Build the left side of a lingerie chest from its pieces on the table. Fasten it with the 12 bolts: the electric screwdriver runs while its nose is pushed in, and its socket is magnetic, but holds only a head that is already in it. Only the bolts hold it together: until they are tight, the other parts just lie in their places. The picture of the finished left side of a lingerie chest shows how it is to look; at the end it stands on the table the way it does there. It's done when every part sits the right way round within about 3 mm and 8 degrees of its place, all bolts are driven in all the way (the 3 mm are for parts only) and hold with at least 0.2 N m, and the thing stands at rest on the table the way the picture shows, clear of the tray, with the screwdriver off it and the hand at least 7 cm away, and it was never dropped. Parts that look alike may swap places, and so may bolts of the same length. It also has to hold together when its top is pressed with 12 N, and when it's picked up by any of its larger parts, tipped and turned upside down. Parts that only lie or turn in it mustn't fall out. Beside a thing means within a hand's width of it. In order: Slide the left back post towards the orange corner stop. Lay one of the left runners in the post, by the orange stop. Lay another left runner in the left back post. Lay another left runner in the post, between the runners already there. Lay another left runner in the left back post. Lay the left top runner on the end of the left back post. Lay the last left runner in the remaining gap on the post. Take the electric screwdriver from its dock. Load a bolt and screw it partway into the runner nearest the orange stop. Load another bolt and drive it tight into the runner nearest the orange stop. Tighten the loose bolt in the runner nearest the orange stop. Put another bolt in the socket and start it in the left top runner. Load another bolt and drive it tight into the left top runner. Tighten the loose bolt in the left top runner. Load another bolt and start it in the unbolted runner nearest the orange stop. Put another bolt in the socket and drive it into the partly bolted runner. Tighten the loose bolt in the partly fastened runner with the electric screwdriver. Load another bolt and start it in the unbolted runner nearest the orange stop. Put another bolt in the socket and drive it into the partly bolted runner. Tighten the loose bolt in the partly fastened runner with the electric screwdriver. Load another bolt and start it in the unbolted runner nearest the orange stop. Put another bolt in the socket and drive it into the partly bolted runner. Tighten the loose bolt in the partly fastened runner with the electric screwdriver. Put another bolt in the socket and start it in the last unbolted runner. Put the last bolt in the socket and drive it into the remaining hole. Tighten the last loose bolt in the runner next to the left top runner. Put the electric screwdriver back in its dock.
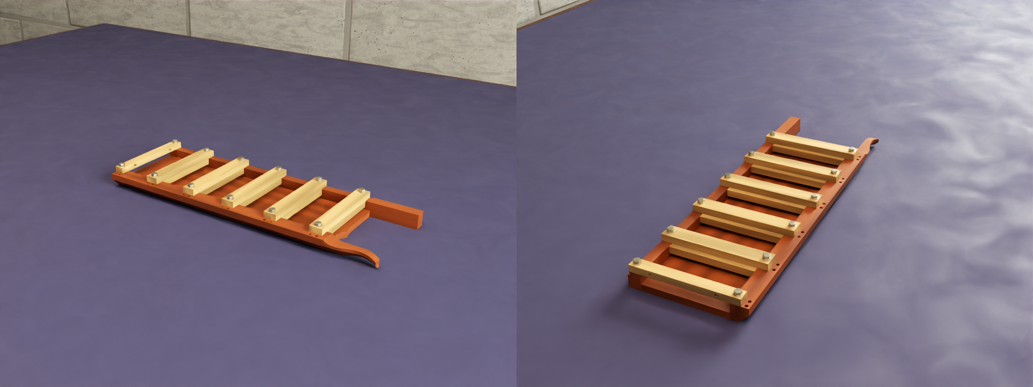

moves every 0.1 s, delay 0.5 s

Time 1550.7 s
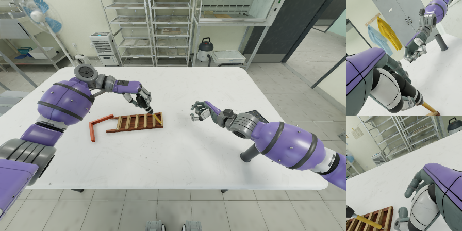C550 R519601339413548513515500599011t517528606i518566608m507543574r490540566e609569255 L468591344542591502410542490022t515475625i524438625m506439625r490457556e408573274 E500550

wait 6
L501500500
L501501499
L500502499
L500503499
hold
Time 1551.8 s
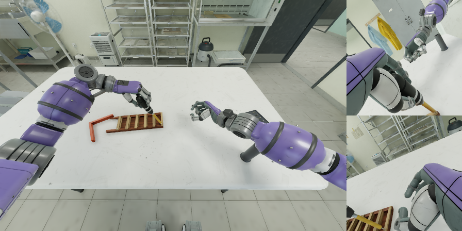C550 R519601339413548513515500599011t517528606i518566608m507543574r490540566e609569255 L468591344542591502410542490022t515475625i524438625m506439625r490457556e408573274 E500550

hold
hold
hold
hold
hold
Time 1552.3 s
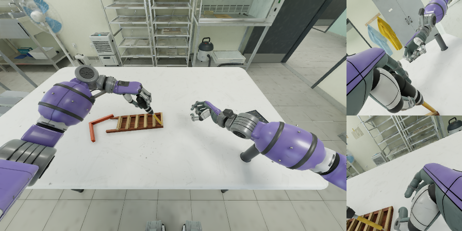C550 R519601339413548513515500599011t517528606i518566608m507543574r490540566e609569255 L468592343542591502410542490022t515475625i524438625m506439625r490457556e409574274 E500550

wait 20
Lm500511496
hold
hold
Li498510497m499511495
hold
hold
hold
hold
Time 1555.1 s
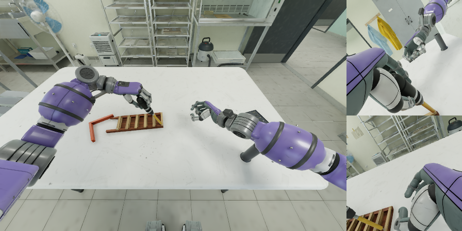C550 R519601339413548513515500599011t517528606i518566608m507543574r490540566e609569255 L468592343542591502410542490022t515475625i524438625m507439626r490457556e409574274 E500550

hold
L501499500500500501500
L508496501500500505500e499493505
L516493501499500510500
L520493501499500513500
L522494502499500514500
L522496502498500514500
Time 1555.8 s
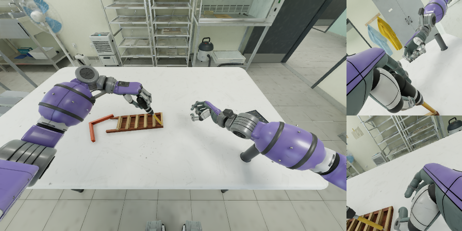C550 R519601339413548513515500599011t517528606i518566608m507543574r490540566e609569255 L468592343542591502410542490022t515475625i524438625m506439626r490457556e409574274 E500550

L522497502498500514500
L523497502499500513500
L521497502499500512500
L513498501499500508500
hold
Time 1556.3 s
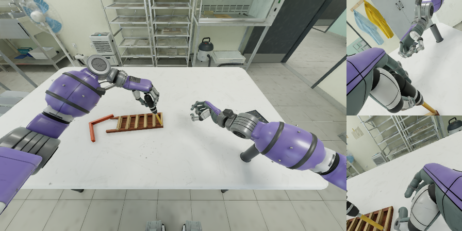C550 R519601339413548513515500599011t517528606i518566608m507543574r490540566e609569255 L476590344524597500403524489022t515475625i524438625m506439626r490457556e411569280 E500550

hold
hold
hold
hold
hold
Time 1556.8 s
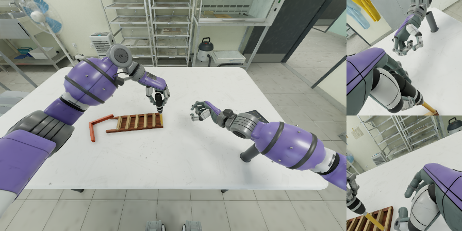C550 R519601339413548513515500599011t517528606i518566608m507543574r490540566e609569255 L485590345504600498401504489022t515475625i524437625m506439626r490457556e419564288 E500550

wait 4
Lt503478493
hold
hold
Lt501478493
hold
Lt501478494
hold
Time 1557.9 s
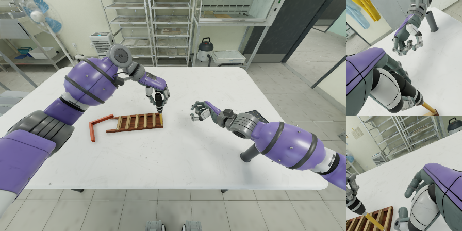C550 R519601339413548513515500599011t517528606i518566608m507543574r490540566e609569255 L485590345504600498401504489022t516475624i524437625m506439626r490457556e419564288 E500550

hold
hold
hold
hold
hold
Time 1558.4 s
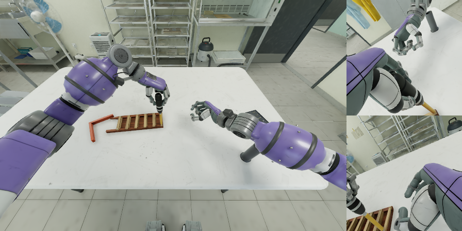C550 R519601339413548513515500599011t517528606i518566608m507543574r490540566e609569255 L485590345504600498401504489022t516475624i524437625m506439626r490457556e419564288 E500550

Lt501478493
hold
hold
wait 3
Lt500478494
hold
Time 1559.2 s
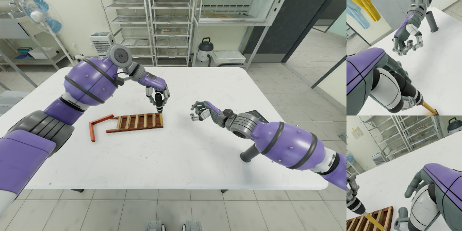C550 R519601339413548513515500599011t517528606i518566608m507543574r490540566e609569255 L485590345504600498401504489022t516475624i524437625m506439626r490457556e419564288 E500550

hold
hold
Lt502478493
hold
hold
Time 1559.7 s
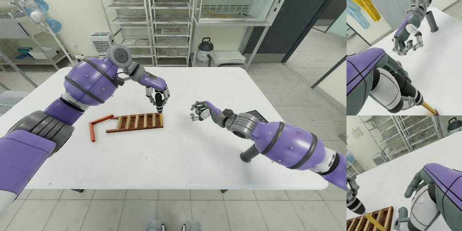C550 R519601339413548513515500599011t517528606i518566608m507543574r490540566e609569255 L485590345504600498401504489022t516475624i524437625m506439626r490457556e419564288 E500550

hold
Lt502478494
hold
hold
hold
hold
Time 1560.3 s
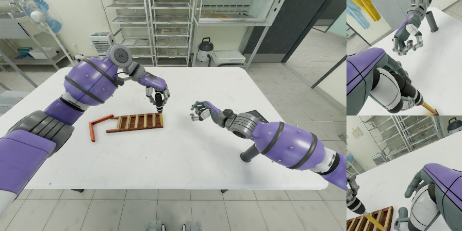C550 R519601339413548513515500599011t517528606i518566608m507543574r490540566e609569255 L485590345504600498401504489022t515475624i524438625m506439626r490457556e419564288 E500550

hold
L502500501
L503501502
Lt503478494
L501500500
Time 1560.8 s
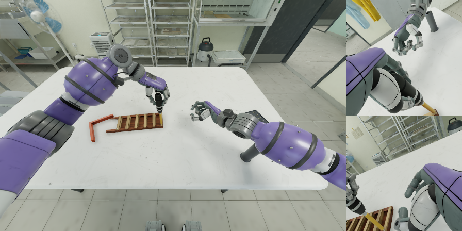C550 R519601339413548513515500599011t517528606i518566608m507543574r490540566e609569255 L485590345504600498401504489022t515475624i524438625m506439626r490457556e419564288 E500550

L500501499
L500504499
L500504500
hold
hold
hold
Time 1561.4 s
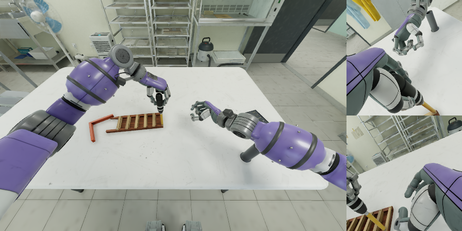C550 R519601339413548513515500599011t517528606i518566608m507543574r490540566e609569255 L485590345504600498401504489022t516475625i524438625m506439626r490457556e420564288 E500550

hold
hold
Lt501478493
hold
hold
Lt501478494
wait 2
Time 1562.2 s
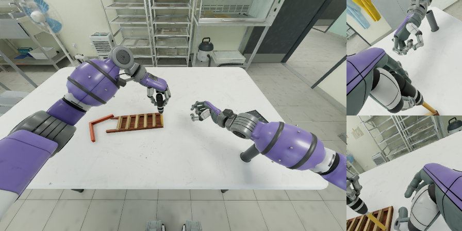C550 R519601339413548513515500599011t517528606i518566608m507543574r490540566e609569255 L486591345505600498401504489022t516475624i524438625m506439626r490457556e420564288 E500550

Lt502478494
hold
hold
hold
hold
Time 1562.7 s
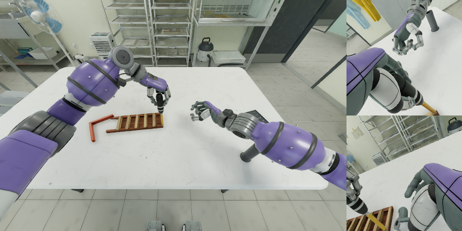C550 R519601339413548513515500599011t517528606i518566608m507543574r490540566e609569255 L486591345505600498401504489022t515475624i524438625m506439626r490457556e420564288 E500550

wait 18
L499501499
L499498499
L499497500
L498498500
hold
hold
L500500500
L501502500
L501503500
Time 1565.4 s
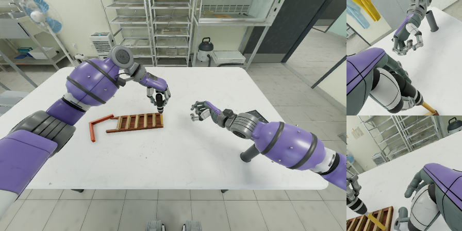C550 R519601339413548513515500599011t517528606i518566608m507543574r490540566e609569255 L485590345504600498401504489022t515475624i524438625m506439626r490457556e420564288 E500550

hold
hold
hold
hold
hold
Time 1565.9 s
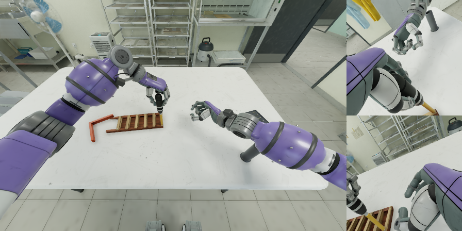C550 R519601339413548513515500599011t517528606i518566608m507543574r490540566e609569255 L485591345505600498401504489022t515475624i524438625m506439626r490457556e419564288 E500550

hold
hold
hold
hold
hold
Li498511496
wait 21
Lt503478494
hold
hold
L500499500
L500497500
hold
L501498500
hold
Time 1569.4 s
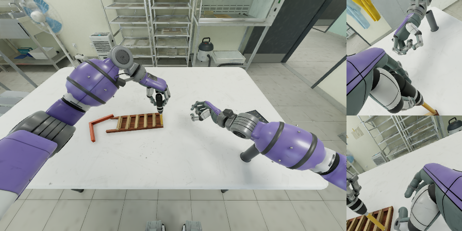C550 R519601339413548513515500599011t517528606i518566608m507543574r490540566e609569255 L485591345504600498401504489022t516475624i524438625m506439626r490457556e420564288 E500550

L501500500t501478493
L500502500
L500503500
Lt502478494
hold
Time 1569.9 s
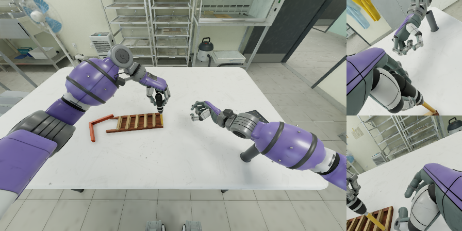C550 R519601339413548513515500599011t517528606i518566608m507543574r490540566e609569255 L485590345504600498401504489022t516476625i524438625m506439626r490457556e420564288 E500550

hold
hold
hold
hold
hold
hold
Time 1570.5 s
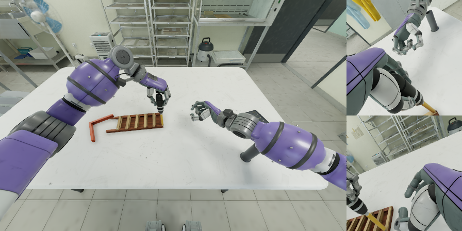C550 R519601339413548513515500599011t517528606i518566608m507543574r490540566e609569255 L485591345504600498401504489022t516476624i524438625m506439625r490457556e420564288 E500550

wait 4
Lt501477494
hold
hold
hold
Lt502477494i498510497
hold
hold
hold
Li498510496
hold
hold
hold
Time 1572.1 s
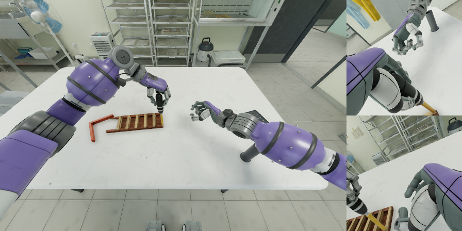C550 R519601339413548513515500599011t517528606i518566608m507543574r490540566e609569255 L485591345504600498401504489022t515475625i524438625m506439625r490457556e420564288 E500550

hold
Lt503478494
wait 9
L500499501i498510497
L500498501t501477494
L500498501
Lt501478493
hold
L500499500
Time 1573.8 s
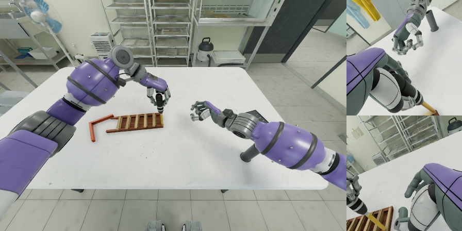C550 R519601339413548513515500599011t517528606i518566608m507543574r490540566e609569255 L485591345504600498401504489022t516476625i524438625m506439625r490457556e420564289 E500550

L500501500
L500502500
L499502499
hold
L500502500
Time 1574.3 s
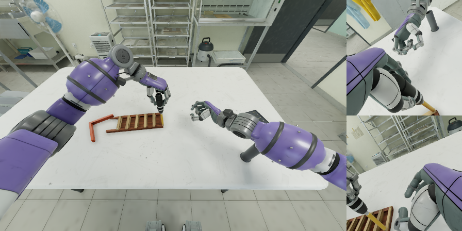C550 R519601339413548513515500599011t517528606i518566608m507543574r490540566e609569255 L485590345504600498401504489022t516475625i524438625m506439626r490457556e420564289 E500550

hold
hold
hold
Lt500478494
hold
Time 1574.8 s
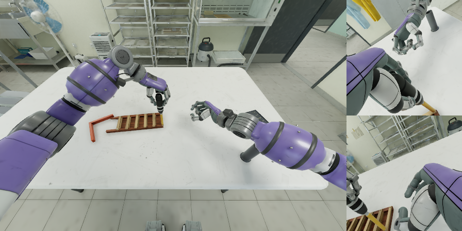C550 R519601339413548513515500599011t517528606i518566608m507543574r490540566e609569255 L485591345505600498401504489022t516475624i524438625m506439626r490457556e420564288 E500550

hold
Lt501478494
hold
Lt502478494
hold
hold
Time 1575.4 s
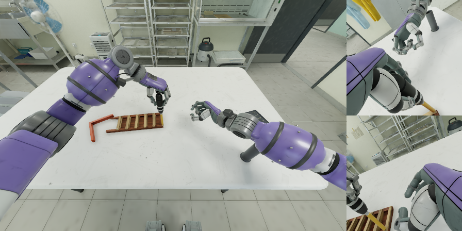C550 R519601339413548513515500599011t517528606i518566608m507543574r490540566e609569255 L485591345505600498401504489022t515475624i524438625m506439626r490457556e420564288 E500550

hold
hold
hold
hold
hold
hold
Lt503478494
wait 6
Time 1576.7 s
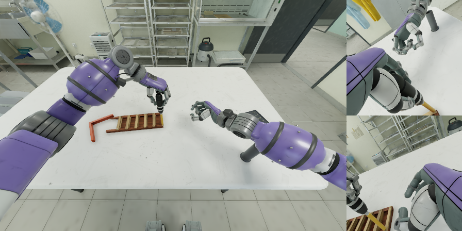C550 R519601339413548513515500599011t517528606i518566608m507543574r490540566e609569255 L485591345505600498401504489022t515475624i524438625m506439626r490457556e420564288 E500550

Lt501478494
hold
hold
hold
hold
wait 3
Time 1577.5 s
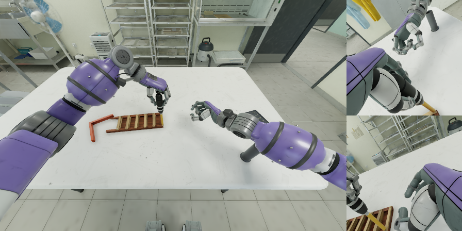C550 R519601339413548513515500599011t517528606i518566608m507543574r490540566e609569255 L485591345505600498401504489022t515475624i524438625m506439625r490457556e420564288 E500550

L500500500
L500498500
L500497500
L499497499
L499497499
hold
L500500501
L500502501
L500503500
L500502500
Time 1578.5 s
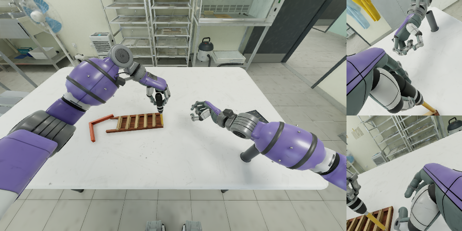C550 R519601339413548513515500599011t517528606i518566608m507543574r490540566e609569255 L485590345504600498401504489022t515476624i524438625m506439626r490457556e419564288 E500550

hold
hold
hold
hold
Lt502477494
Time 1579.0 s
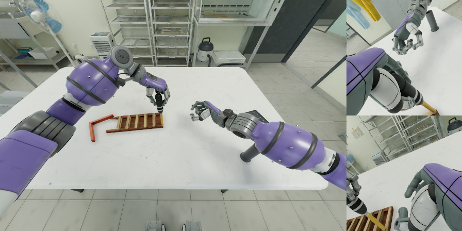C550 R519601339413548513515500599011t517528606i518566608m507543574r490540566e609569255 L485591345505600498401504489022t515476624i524438625m506439626r490457556e420564288 E500550

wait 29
L500499500
L500497500
hold
L500497500
hold
hold
L500501500
L500503501
L500503501
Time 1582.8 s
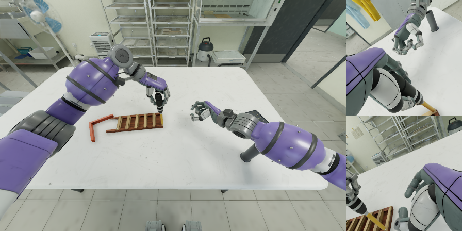C550 R519601339413548513515500599011t517528606i518566608m507543574r490540566e609569255 L485590345504600498401504489022t515475625i524438625m506439626r490457556e420564288 E500550

L500501500
hold
hold
hold
hold
hold
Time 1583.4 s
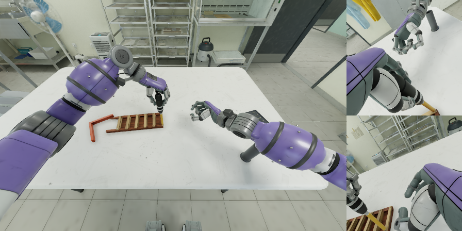C550 R519601339413548513515500599011t517528606i518566608m507543574r490540566e609569255 L485591346505600498401504489022t515475625i524438625m506439626r490457556e420564288 E500550

hold
Lt502477493
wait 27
L500498500
L500496500
L499496500
L498497499
L498499499
hold
L499502500
L499503500
hold
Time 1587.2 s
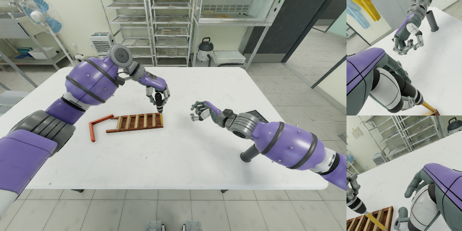C550 R519601339413548513515500599011t517528606i518566608m507543574r490540566e609569255 L484590345504600498401504489022t515475625i524438625m506439626r490457556e419564288 E500550

hold
hold
hold
hold
hold
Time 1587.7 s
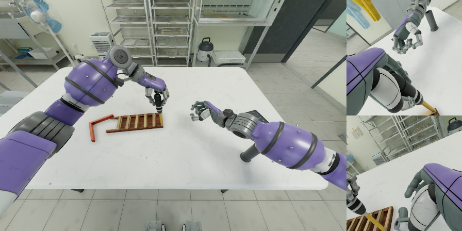C550 R519601339413548513515500599011t517528606i518566608m507543574r490540566e609569255 L484591345504600498401504489022t515475625i524438625m506439626r490457556e419564288 E500550

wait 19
Li498509497
hold
hold
Li499510497
hold
hold
hold
hold
hold
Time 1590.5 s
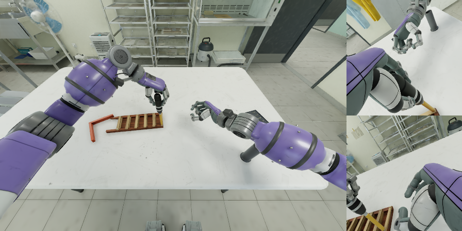C550 R519601339413548513515500599011t517528606i518566608m507543574r490540566e609569255 L484591345504600498401504489022t516475625i524437625m506439626r490457556e419564288 E500550

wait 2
L500498500
L501497500
L502497500
L502499500
hold
L501500500
L500502500
L500503500
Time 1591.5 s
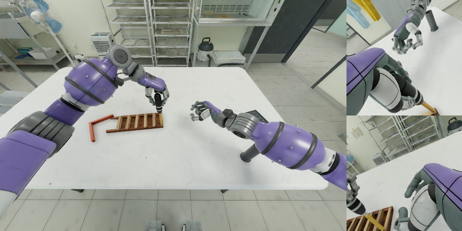C550 R519601339413548513515500599011t517528606i518566608m507543574r490540566e609569255 L484590345504600498401504489022t516475625i525438625m506439626r490457556e419564288 E500550

L500502500
hold
hold
hold
hold
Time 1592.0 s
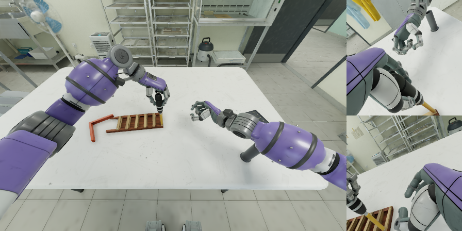C550 R519601339413548513515500599011t517528606i518566608m507543574r490540566e609569255 L485591345505600498401504489022t516475625i525437625m506439626r490457556e419564288 E500550

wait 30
L500499500
L500497500
L500497500
hold
hold
hold
L500501500i497511496
L500504500
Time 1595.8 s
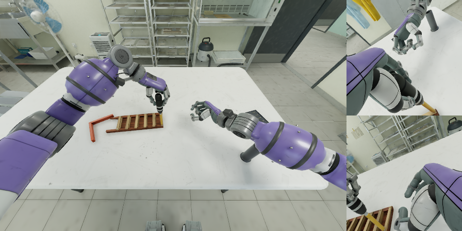C550 R519601339413548513515500599011t517528606i518566608m507543574r490540566e609569255 L485590345504600498401504489022t516475625i525437625m506439626r490457556e420564288 E500550

hold
hold
hold
hold
hold
hold
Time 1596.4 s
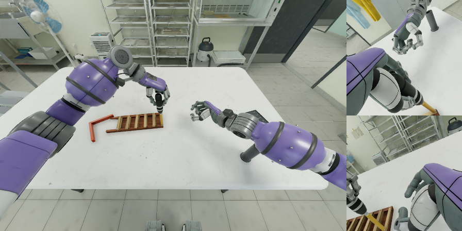C550 R519601339413548513515500599011t517528606i518566608m507543574r490540566e609569255 L485591345505600498401504489022t516475625i523437625m506439626r490457556e420564288 E500550

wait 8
Li499510497
hold
Lt501478493
hold
hold
hold
Lt501478494
hold
hold
